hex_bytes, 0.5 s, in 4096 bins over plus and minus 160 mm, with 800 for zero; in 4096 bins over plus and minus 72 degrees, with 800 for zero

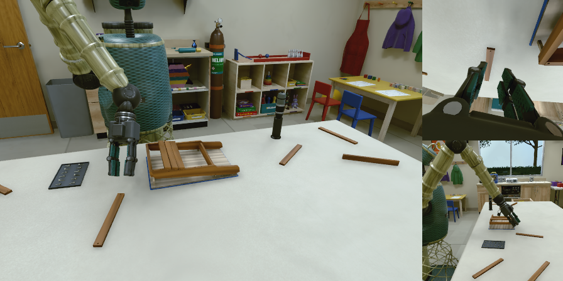R -260 426 646, 1 79 -61, 99 -8 -8, 34. Base. Camera 517, 1 45 89, 100 -2 0

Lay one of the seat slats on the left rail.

8B177AA0B7F17D574AB27800800800
